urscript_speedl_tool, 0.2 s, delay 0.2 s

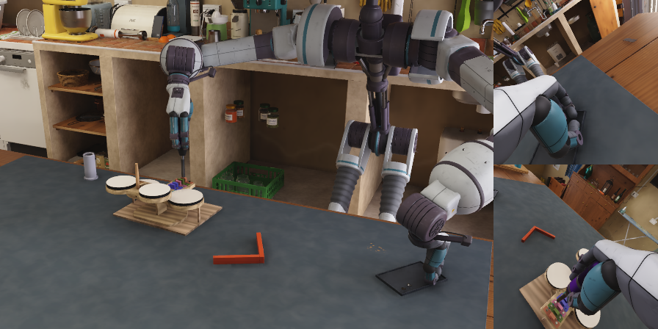R -190 570 1639, 1 100 0, -11 0 -99, 25, tips 22 36 153, 33 80 154, 9 82 154. L 467 784 1226, 4 100 1, -46 3 -89, 0, tips 24 -45 133, 27 -71 135, 9 -54 93. Base. Camera 1547, 0 37 93, 100 0 0

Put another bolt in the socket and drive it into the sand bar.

speedl(in_tool([0.000, 0.000, 0.000, 0.00, 0.00, 0.00]), a=5) # right
rq_move(233) # right
set_thumb([0.000, 0.000, 0.000]) # right
set_index([0.000, 0.000, 0.000]) # right
set_middle([0.000, 0.000, 0.000]) # right
speedl(in_tool([0.000, 0.001, -0.002, 0.00, 0.00, 0.00]), a=5) # left
rq_move(255) # left
set_thumb([0.000, 0.000, 0.000]) # left
set_index([-0.003, -0.016, 0.010]) # left
set_middle([0.000, 0.000, 0.000]) # left
set_base([0.000, 0.000, 0.00])
